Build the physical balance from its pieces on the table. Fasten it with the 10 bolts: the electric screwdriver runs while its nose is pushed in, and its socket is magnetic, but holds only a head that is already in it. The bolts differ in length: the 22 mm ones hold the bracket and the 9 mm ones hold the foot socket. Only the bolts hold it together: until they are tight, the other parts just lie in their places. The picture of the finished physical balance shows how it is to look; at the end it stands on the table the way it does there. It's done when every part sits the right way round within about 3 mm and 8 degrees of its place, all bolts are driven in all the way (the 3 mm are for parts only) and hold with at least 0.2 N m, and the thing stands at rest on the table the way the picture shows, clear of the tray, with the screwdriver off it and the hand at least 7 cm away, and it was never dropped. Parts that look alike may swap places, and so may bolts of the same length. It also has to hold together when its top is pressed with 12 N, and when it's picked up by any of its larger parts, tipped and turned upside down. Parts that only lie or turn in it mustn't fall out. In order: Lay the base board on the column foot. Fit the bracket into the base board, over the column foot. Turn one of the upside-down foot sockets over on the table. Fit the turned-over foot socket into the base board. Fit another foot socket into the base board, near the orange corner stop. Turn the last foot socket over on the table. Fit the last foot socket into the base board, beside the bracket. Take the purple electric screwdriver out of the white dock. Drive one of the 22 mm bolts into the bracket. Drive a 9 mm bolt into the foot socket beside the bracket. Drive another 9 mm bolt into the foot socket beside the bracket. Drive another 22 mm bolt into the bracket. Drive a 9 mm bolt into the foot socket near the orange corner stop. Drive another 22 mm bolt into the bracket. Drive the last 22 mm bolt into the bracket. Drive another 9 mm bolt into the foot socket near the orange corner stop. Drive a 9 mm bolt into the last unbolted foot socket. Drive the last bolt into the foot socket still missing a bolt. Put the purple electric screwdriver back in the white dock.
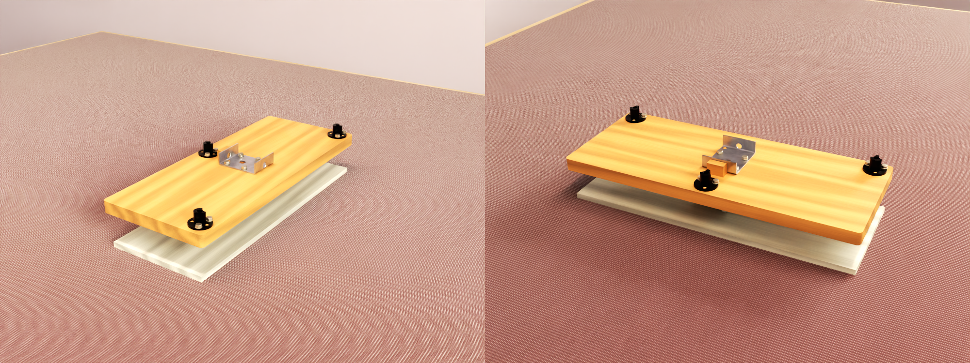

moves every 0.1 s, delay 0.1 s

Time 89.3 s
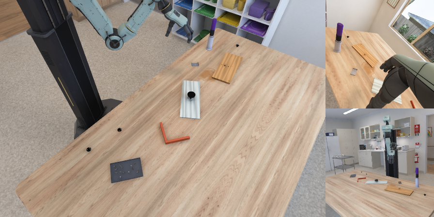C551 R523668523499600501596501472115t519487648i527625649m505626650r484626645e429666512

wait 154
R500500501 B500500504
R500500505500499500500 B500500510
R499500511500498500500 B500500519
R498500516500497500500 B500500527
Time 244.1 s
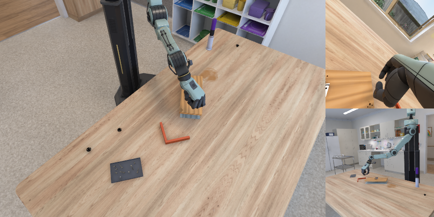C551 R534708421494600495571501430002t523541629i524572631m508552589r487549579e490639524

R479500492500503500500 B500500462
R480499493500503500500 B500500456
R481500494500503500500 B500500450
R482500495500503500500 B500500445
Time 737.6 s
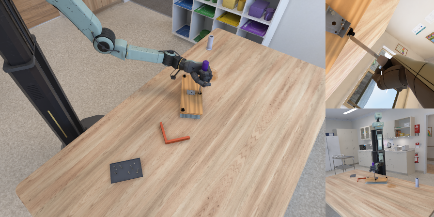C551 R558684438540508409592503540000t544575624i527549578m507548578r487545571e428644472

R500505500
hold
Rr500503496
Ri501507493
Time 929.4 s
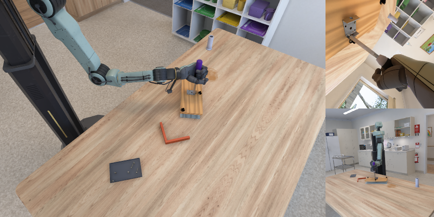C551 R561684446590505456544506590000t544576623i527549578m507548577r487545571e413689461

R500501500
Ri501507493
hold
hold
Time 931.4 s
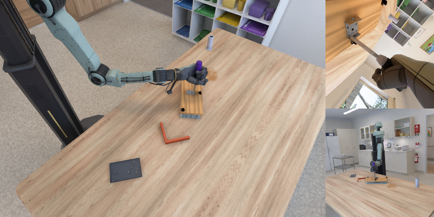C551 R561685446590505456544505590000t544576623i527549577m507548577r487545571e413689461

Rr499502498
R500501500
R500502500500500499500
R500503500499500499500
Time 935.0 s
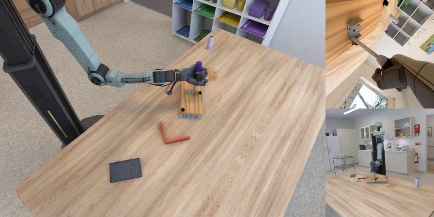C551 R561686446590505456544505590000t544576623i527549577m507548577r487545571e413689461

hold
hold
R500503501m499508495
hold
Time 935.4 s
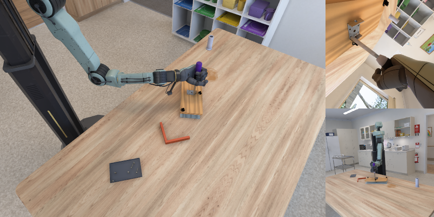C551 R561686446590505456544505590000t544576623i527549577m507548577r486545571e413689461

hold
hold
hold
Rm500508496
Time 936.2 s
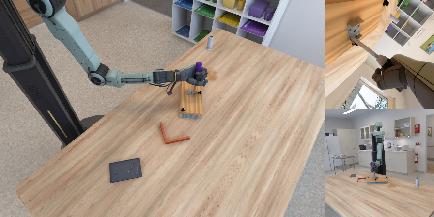C551 R561686446590505456544505590000t544576623i527549577m507548577r487545571e413689461

hold
Rm501508495
hold
Rr500502497
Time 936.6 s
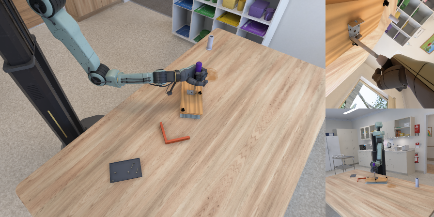C551 R561686446590505456544505590000t544576623i527549577m507548577r487545571e413689461

Ri501507493
Rr499502497
R501503501
hold
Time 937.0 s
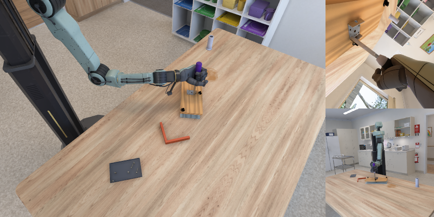C551 R561687446590505456544505590000t544576623i527549577m507548577r487545571e413689461

hold
R500503501
hold
Rm499508496r500501497
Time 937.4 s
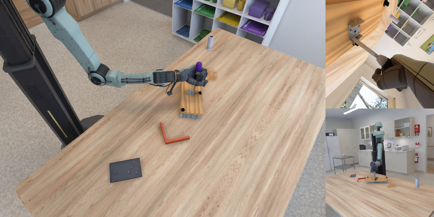C551 R561687446590505456544505590000t544576623i527549577m507548577r486545571e413689461

hold
Ri501507493
hold
hold
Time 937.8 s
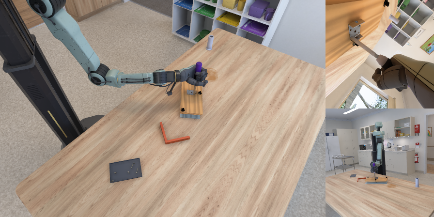C551 R561687446590505456544505590000t544576623i527549577m507548577r486545571e413689461

hold
hold
Rr501501497
Rm501508495
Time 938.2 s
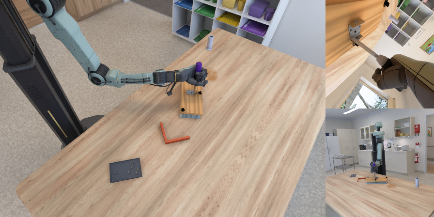C551 R561687446590505457543505590000t544576623i527549578m507549578r486545571e413689461

hold
hold
Rm500508495
hold
hold
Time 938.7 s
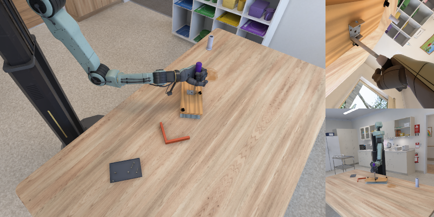C551 R561687446590505456543505590000t544576623i527549577m507548577r486545571e413689461

Rr500502497
hold
Rr499502497
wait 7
Rm499508495
hold
hold
Rm500508495
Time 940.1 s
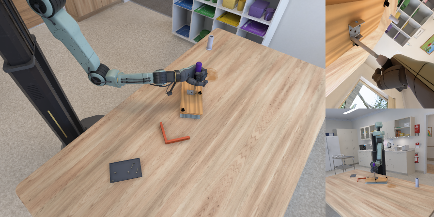C551 R561687446590505456543505590000t544576623i527549577m506548577r486545571e413689461

hold
Rr501501498
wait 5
Rr500502497
Rm501508495
hold
hold
Rr499502497
hold
hold
hold
Rm500508495
hold
hold
hold
Rm499508496
hold
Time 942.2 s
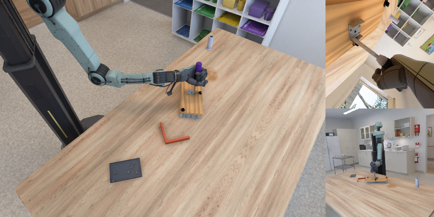C551 R561687446590505456544505590000t544576623i527549577m507548577r486545571e413689461

hold
hold
Rr500501497
R500502501499500499500m500508495
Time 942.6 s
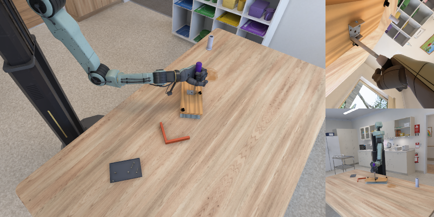C551 R561687446590505456544505590000t544576623i527549577m506548577r486545571e413689461

R500502501500500500500
R500502499501500501500
R499501497503500500500r501502497
R497502493507500498500
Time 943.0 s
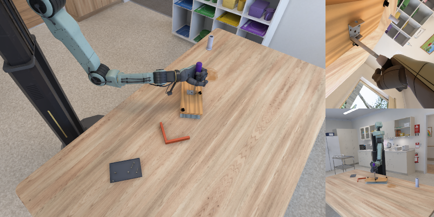C551 R561687446590506456543504590000t544576623i527549577m507548577r486545571e413689461

R496505488511500497500m501508495
R496507485513500497500
R496508484514500498500
R497508486513500498500
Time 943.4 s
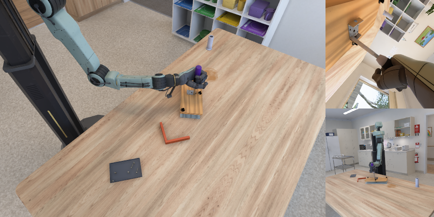C551 R560688440590510458543488589000t544576623i527549577m507548577r487545570e413689459

R497508487512500498500r499502498
R498505491509501498500
hold
R500499500m499508496
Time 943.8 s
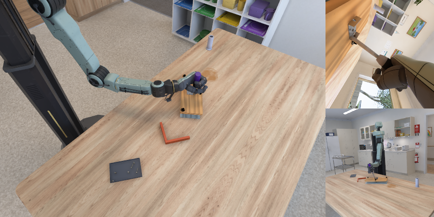C551 R559690435590514459543474586000t544576623i527549577m507548577r487545571e412689457

R500495501500500500500
R500490501
R500484500
R500485500
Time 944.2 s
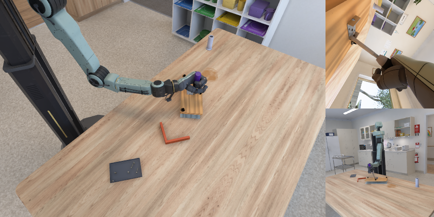C551 R559688435590513459543474587000t544576623i527549577m507548577r487545571e413689457

Rm500508495
hold
hold
hold
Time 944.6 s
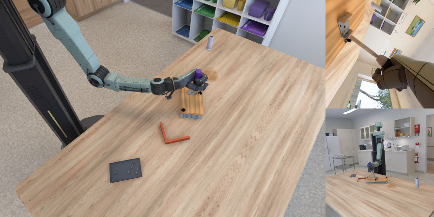C551 R559686435590513459543474586000t544576623i527549577m507548577r487545571e413689457

Rr500501497
hold
hold
hold
hold
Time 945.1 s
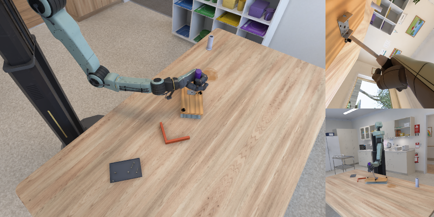C551 R559686435590513459543474586000t544576623i527549577m507548577r487545571e413689457

hold
hold
R500499500
hold
hold
hold
hold
hold
Rm501508495
hold
Ri500508493
Rm500508495r500502497
hold
hold
hold
hold
Rm499508495
hold
Ri501507493
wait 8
Rm500508496
hold
hold
hold
hold
hold
Ri501507493
Rm501508495
R497497497
R490490490500502501500r499502498
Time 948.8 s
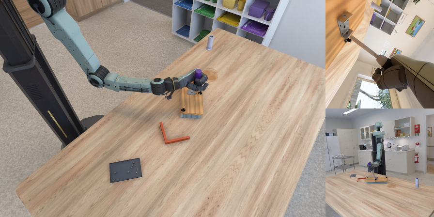C551 R559685435590513459543474586000t544576623i527549578m507548577r487545571e412689457

R483485483499504502500m500508495
R478485478499505502500
R474489474499506502500
R470493470499507502500
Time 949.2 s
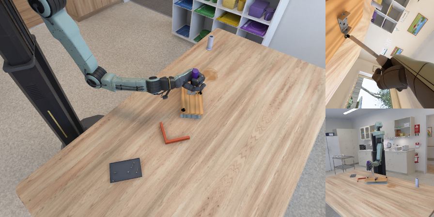C551 R551680427587514454549476584000t544576623i527549578m507548577r486545571e406690457

R467496467498508502500r500502497
R467497466498508502500m499508495
R468500467498508502500
R468503467498509502500
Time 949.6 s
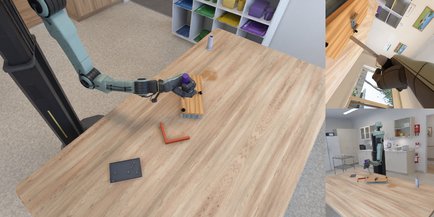C551 R537678412582515444558480579000t544576623i527549578m507548577r486545571e398692458

R468506466498509502500
R467507467498509502500
R467506468498508502500r500502497
R466506468498508502500
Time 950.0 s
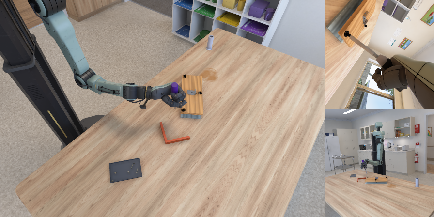C551 R522681397574514434568484572000t544576623i527549578m507548577r486545571e390694460

R466506467498509503500
R466506467498509503500
R465506467498509502500
R464507466498509502500m500508495
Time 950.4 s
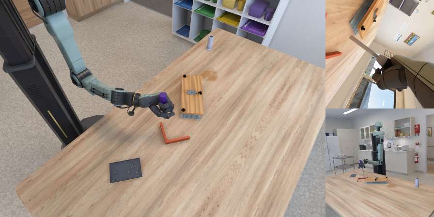C551 R507684382565514425576489564000t544576623i527549578m507548577r487545571e385694463

R465506466498509502500
R466506466498509502500
R466506466498509503500
R466505466498509503500
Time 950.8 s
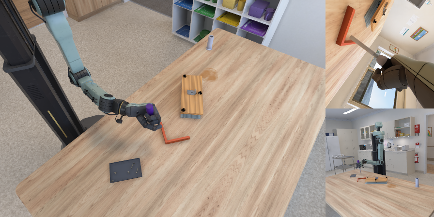C551 R491686367555512417584493554000t544576623i527549578m507548577r487545571e383694464

R467505466498509502500
R468504466498509502500
R467504466499509502500
R465504467499510502500
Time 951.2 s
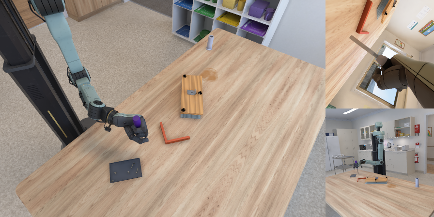C551 R476688351544510411590498544000t544576623i527549578m507548577r487545571e383694462

R464504468498510502500
R465505467498509503500
R466506467498509503500
R466506469498509502500
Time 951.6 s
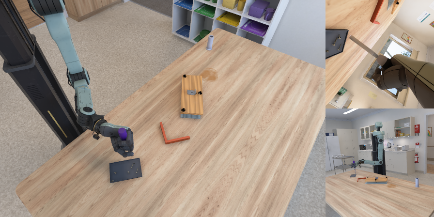C551 R461690336532508405595502532000t544576623i527549578m507548577r487545571e384694459

R469506472499508502500
R473504476499507502500
R480504482499505501500r501502497
R489508490500503500500
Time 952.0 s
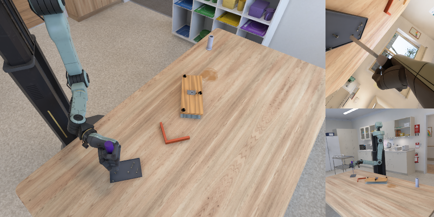C551 R447692324521505402598505521000t544576623i527549578m507548577r487545571e384694455

R496511496501502500500
R499506499
R500501500m501508496r499501497
hold
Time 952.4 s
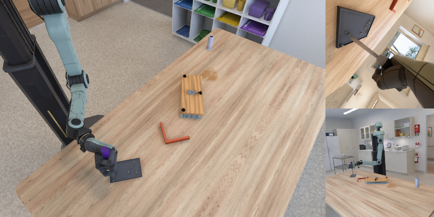C551 R446696322519505402598505519000t544576623i527549578m507548577r487545571e384694455

hold
Rm500508495
Ri500507493
hold
hold
Rm499508495
hold
Rr500502497
hold
hold
hold
Rr500502498
Ri501507493
Rm500508496
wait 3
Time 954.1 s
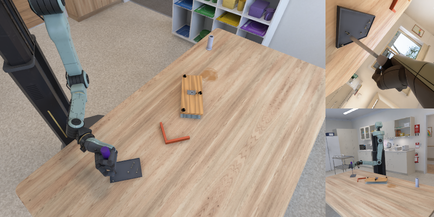C551 R446696322519505402598505519000t544576623i527549578m507548577r486545571e384694455

hold
Rm500508495
hold
Rr500502497
hold
hold
hold
Rr499502497
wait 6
Rr500502497
hold
hold
hold
hold
hold
Rr500501496
R499500501
R499503502
R500506503
R500506501
R500505500
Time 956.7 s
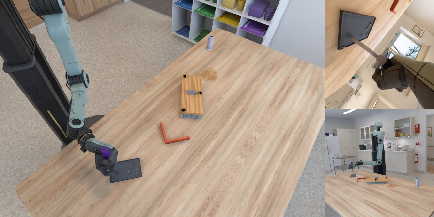C551 R445698323519505402598505519000t544576623i527549577m507548577r487545570e383694456

R497503503501501500500
R494503508501502500500r501502497
R493503511500503500500
R493502512500503500500
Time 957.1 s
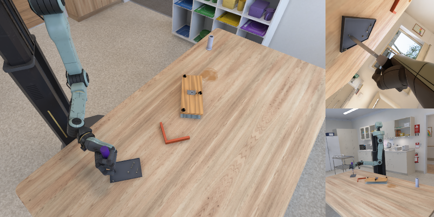C551 R443698325516506401599504516000t544576623i527549577m507548577r487545570e383694459

R493502512500502500500r500502498
R492502512500502500500
R492502512500502500500
R493501511500502501500r499502498
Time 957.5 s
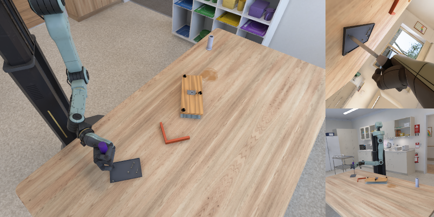C551 R440698330513506401599504513000t544576623i527549578m507548577r487545571e381694465

R495501508500502501500
R497499505
R499497503
R502495500501500502500r500502497
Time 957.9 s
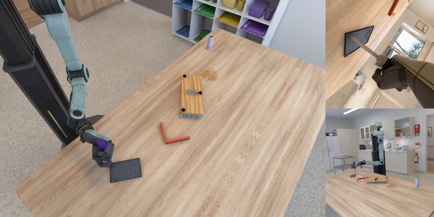C551 R438698332511506401599505512000t544576623i527549578m507548577r487545571e380694468

R508497496504500506500
R513500493506500510500
R515503490508500512500
R517505488510500513500
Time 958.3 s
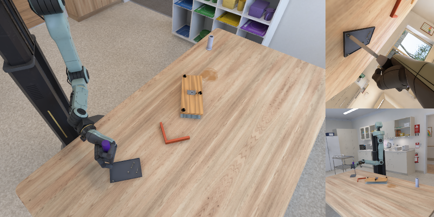C551 R443699330510515402598517512000t544576623i527549578m507548577r487545571e382694462

R517507487511500514500
R517509488511500514500
R517511489512500514500
R517512490512500514500
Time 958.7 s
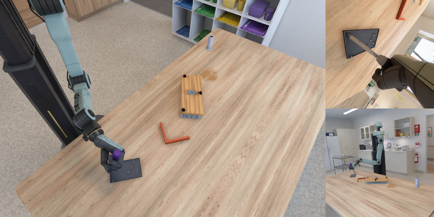C551 R451704324505531405592536516000t544576623i527549578m507548577r487545571e389692449

R515513490511500514500i501507492
R514514491511500514500
R513516492512500514500
R512518492512500515500
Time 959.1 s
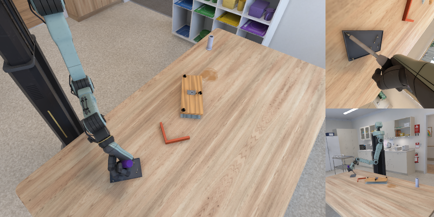C551 R456711321496545411582553523000t544576623i527549577m507548577r487545571e397688436

R512519492511500514500
R511519493511500514500
R509520494511500514500
R508520495511500514500
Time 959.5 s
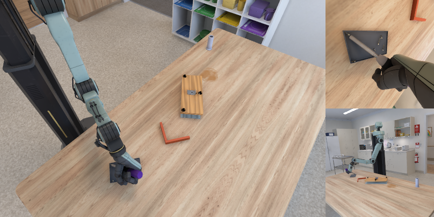C551 R461721317484556419568566532000t544576623i527549577m507548577r487545571e408680424

R505517497510500511500
R503507500
R501500501502500501500
R500498501
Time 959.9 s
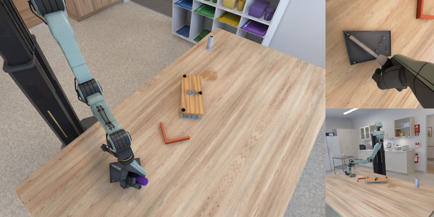C551 R462726317478560423560570537000t544576623i527549577m507548577r487545571e413676419

hold
hold
Rm500508495
hold
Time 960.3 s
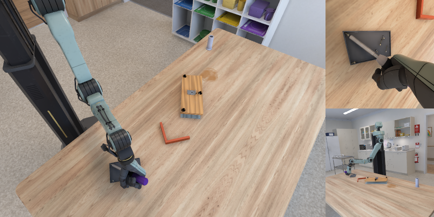C551 R462726317478560423560570537000t544576623i527549577m507548577r487545571e413676418

hold
Ri500507493
Rr500501496
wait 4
Ri501507493
